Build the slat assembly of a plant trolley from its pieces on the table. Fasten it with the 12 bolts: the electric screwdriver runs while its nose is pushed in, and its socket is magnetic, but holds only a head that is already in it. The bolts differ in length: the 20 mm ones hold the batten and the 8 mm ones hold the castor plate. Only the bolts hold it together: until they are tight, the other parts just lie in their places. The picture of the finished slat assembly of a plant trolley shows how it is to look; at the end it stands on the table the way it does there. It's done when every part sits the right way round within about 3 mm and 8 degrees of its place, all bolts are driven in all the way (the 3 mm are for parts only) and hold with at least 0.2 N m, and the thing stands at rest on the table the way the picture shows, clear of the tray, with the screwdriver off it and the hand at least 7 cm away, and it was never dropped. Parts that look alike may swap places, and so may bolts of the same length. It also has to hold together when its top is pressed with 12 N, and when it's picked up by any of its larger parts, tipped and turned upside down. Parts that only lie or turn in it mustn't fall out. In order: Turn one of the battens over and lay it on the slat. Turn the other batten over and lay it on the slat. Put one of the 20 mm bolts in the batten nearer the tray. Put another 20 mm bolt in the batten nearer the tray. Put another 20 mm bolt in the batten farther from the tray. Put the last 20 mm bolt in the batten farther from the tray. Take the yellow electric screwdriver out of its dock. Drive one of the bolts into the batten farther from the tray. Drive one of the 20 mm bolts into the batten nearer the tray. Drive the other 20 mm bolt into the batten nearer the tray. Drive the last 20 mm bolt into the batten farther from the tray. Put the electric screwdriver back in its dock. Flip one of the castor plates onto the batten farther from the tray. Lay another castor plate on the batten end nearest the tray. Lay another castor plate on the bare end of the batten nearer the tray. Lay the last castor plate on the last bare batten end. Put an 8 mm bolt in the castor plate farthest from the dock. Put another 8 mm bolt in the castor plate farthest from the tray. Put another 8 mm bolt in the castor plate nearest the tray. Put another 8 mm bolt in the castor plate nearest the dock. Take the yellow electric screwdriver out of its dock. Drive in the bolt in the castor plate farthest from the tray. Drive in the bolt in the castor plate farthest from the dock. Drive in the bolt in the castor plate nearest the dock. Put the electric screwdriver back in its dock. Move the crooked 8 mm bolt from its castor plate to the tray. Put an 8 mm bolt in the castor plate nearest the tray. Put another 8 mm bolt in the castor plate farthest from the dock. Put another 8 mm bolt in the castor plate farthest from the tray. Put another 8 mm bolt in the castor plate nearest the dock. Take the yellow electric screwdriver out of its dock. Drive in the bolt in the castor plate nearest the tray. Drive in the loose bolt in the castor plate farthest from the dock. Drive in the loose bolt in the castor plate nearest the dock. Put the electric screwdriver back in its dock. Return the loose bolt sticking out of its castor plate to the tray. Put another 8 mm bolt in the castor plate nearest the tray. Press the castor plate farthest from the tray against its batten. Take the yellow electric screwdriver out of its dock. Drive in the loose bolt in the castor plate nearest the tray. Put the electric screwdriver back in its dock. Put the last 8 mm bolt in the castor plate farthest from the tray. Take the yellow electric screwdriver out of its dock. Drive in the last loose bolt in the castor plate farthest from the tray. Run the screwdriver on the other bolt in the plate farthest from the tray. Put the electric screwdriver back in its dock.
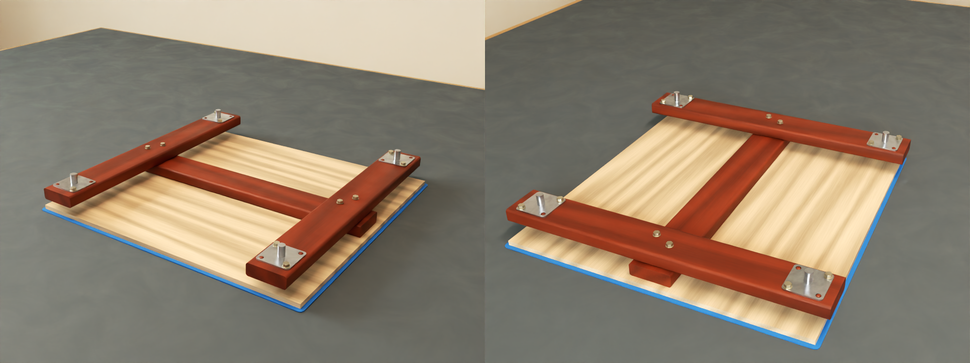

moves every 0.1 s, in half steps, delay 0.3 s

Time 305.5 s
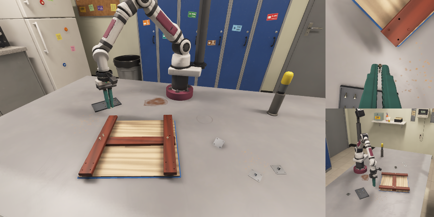C531 R438595408504600494424499435006

R603482429467484458500
R603482431467484458500
R604484433467486458500
R602486437467488458500
